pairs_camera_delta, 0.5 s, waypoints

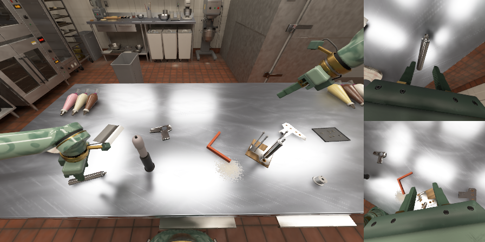R 395 -110 467, -32 36 87, 80 -40 46, 42. L -390 199 478, -32 73 61, 28 69 -67, 44. Base. Head 0 46. Camera 570, 0 -69 -72

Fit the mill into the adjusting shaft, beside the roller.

R: position x=+0 y=+0 z=+0 | L: position x=-1 y=+2 z=+3 rotation rx=+0.5 ry=-0.1 rz=-0.1 grip=-3 | base forward=+0 left=+0 turn_left=+0.0 | head pan=-0.1 tilt=+0.0
